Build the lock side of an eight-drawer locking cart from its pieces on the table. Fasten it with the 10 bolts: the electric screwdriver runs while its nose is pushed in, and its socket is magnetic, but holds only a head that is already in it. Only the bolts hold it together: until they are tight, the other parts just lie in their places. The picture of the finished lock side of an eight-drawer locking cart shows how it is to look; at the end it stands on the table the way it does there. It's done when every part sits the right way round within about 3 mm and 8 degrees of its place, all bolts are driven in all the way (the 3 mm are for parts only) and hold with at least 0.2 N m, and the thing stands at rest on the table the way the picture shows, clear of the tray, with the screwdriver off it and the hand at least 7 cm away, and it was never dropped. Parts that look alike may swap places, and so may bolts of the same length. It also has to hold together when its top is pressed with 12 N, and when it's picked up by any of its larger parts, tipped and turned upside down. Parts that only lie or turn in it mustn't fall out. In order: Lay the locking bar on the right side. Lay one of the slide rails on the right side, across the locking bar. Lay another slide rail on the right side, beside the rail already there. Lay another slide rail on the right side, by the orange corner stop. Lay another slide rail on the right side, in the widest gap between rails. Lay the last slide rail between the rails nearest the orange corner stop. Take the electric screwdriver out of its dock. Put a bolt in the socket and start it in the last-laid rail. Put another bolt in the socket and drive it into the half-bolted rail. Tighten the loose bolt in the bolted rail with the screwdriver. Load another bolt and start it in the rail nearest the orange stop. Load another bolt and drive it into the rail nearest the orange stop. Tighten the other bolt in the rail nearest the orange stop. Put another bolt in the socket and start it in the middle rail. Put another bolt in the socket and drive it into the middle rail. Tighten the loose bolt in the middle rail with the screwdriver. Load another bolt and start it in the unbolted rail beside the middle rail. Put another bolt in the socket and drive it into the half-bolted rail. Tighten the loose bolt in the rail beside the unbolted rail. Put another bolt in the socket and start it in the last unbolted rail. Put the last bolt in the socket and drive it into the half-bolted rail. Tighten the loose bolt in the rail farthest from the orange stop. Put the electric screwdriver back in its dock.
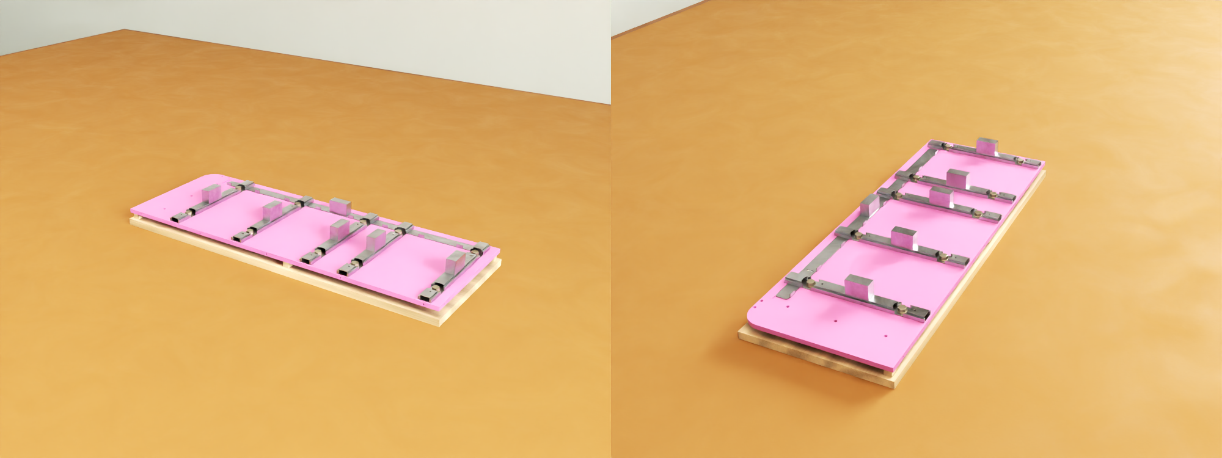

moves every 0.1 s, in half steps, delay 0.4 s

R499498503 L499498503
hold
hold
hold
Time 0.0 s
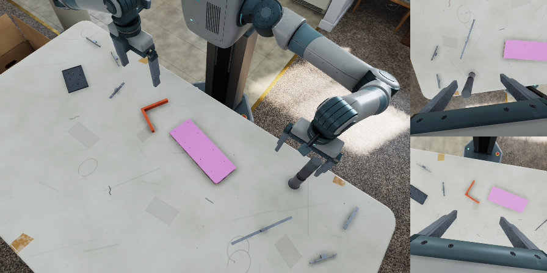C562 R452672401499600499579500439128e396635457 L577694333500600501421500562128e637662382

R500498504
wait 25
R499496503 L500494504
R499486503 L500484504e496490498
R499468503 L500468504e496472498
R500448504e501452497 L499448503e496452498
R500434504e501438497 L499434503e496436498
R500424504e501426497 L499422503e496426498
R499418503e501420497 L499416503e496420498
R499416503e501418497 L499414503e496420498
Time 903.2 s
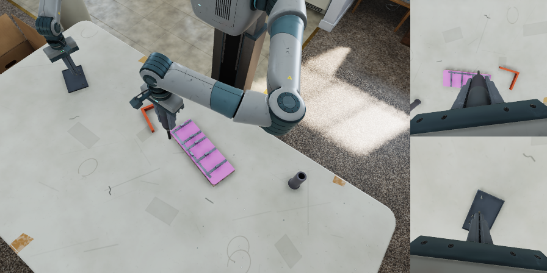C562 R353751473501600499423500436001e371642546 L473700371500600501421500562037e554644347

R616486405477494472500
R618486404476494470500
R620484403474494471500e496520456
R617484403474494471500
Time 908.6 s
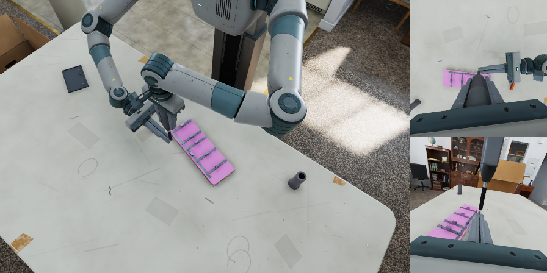C562 R473735372576526441439499421001e394696489 L473701371500600501421500561037e554644347

hold
L501496502
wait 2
L501498502
L499502503
L500504504
L500506504
L502506503
L502506503
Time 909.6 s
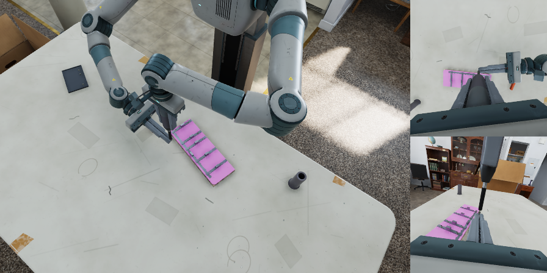C562 R473735372576526441439499421001e394696489 L473702371500600501421500561037e554644347

L501506502
L499506503
hold
L502500503
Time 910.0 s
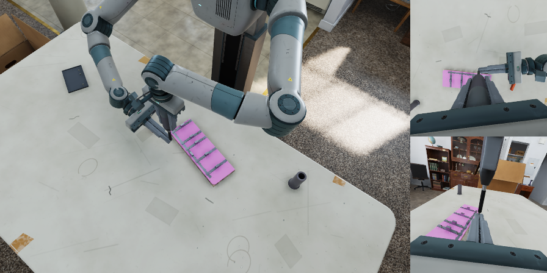C562 R473735372576527441439499421001e394696489 L473703371500600501421499561037e554645347

hold
hold
L501500502
hold
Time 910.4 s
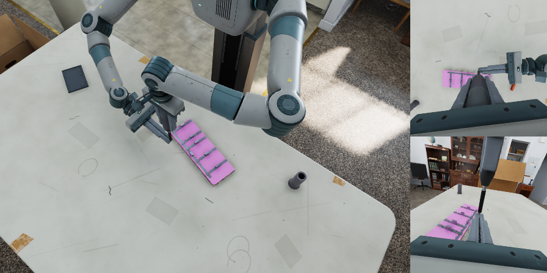C562 R473735372576527441439499421001e394696489 L473704371500600501421500561037e554646347

hold
hold
Le495522503
hold
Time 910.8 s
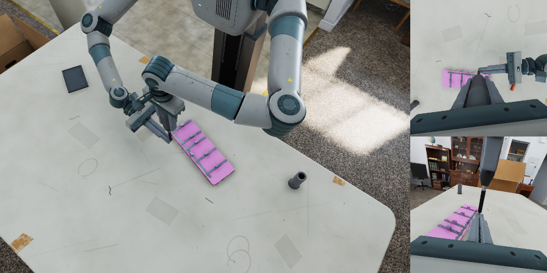C562 R473735371576527441439499421001e394696489 L473704371500600501421500561037e554646347

R502494503498500497500
R503494501494500494500 L501502502
R503496501492500491500
R503494498488500486500 L503504501
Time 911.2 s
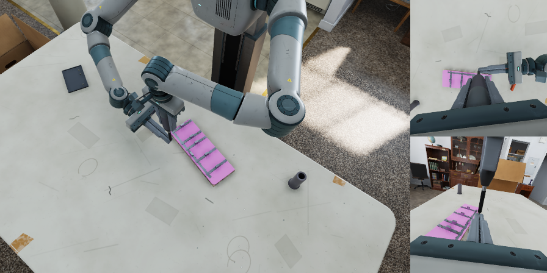C562 R473735372576527441439499421001e394696489 L473704371500600501421500561037e554647348

R503494498485500481500 L503506501
R503494498482500476500 L503508501
R503494501481502474500 L503508501
R501494502483502478500 L501506502
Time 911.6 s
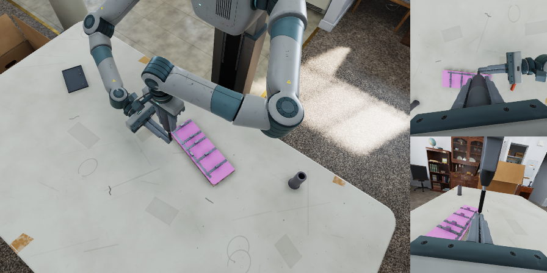C562 R473735371577521440439499421001e397700491 L473704371500600501421499561037e554648348

R501492502487502482500 L501506502
hold
R503494501494500494500
L501502502
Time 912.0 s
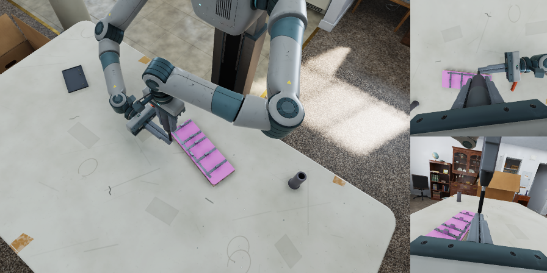C562 R473735371579506439439499421001e405711494 L473705371500600501421499561037e554649348

L501498502
R501494502 L501494502
L501492502
hold
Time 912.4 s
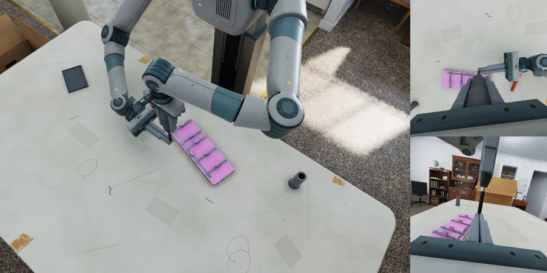C562 R473735371579503439439499421001e408714494 L473705371500600501421500561037e554649348

hold
hold
hold
hold
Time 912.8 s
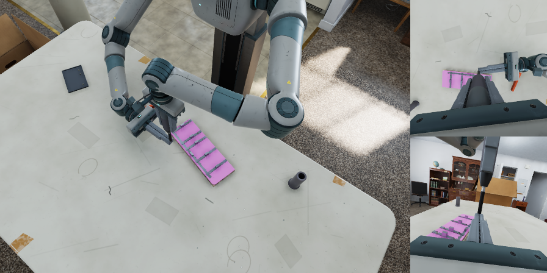C562 R473735371579502439439499421001e408714494 L473704371500600501421500561037e554648348

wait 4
R501498502500500500514
hold
hold
hold
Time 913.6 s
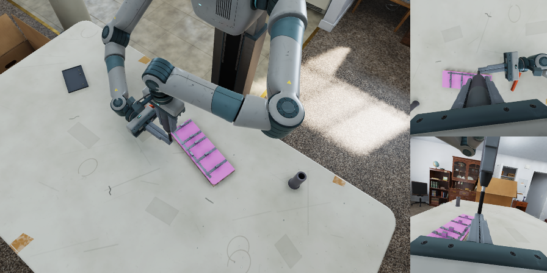C562 R473735371579502439439499421001e408714494 L473704371500600501421499561037e554648348

hold
hold
hold
hold
hold
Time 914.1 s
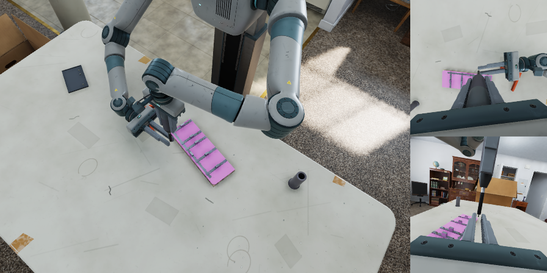C562 R473735370579502439439499421014e408714494 L473705371500600501421500561037e554649348

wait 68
R497498506
R491498512
R480500521 L502490503
R469500527 L502480503
R469500527 L502476503
R476500523 L505480504
L516492504
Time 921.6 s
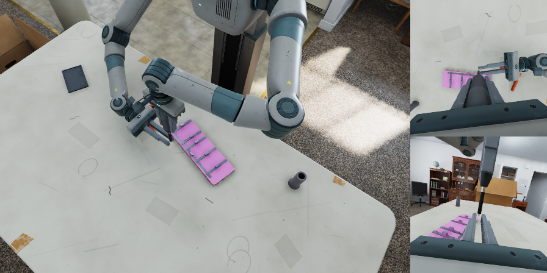C562 R472735372579502439439499421014e408714496 L473705371500600501421500562037e554649348

L534504503
R508500502501498502500 L562518503
R518502499503498505485 L591532505
R543504494506494510500e486480469 L612542507
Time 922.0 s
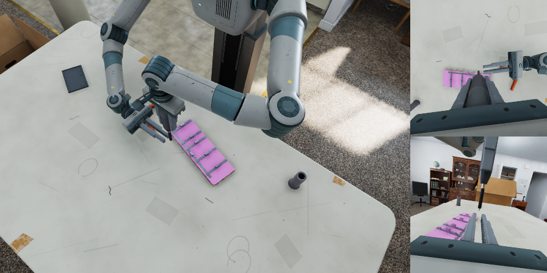C562 R468735375579502439439499421014e406714499 L474702371500600501421500562037e555647347

R566508487511490519500 L622548508
R593514481515484526500 L625550509
R613518476519480533500 L622548508
R625522476522478538500 L612546507
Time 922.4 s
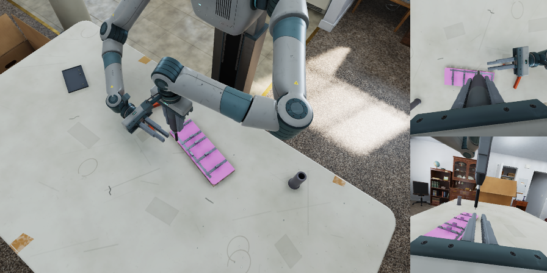C562 R469736375579504439439499421000e405713498 L483706371500600500421500561037e567650347

R629522479523478540500 L595540505
R621522481523478540500 L574540504
R609522485521480536500 L549544504e548512511
R588526489517482529500 L525542504
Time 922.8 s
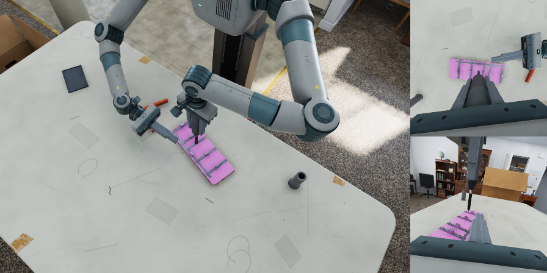C562 R484738372583519447446498416000e403704484 L503715372499600500421499562037e587655348

R562534492513488523500 L509534504
R537540497508492514500 L502520503
R519542501 L499510503
R509536504
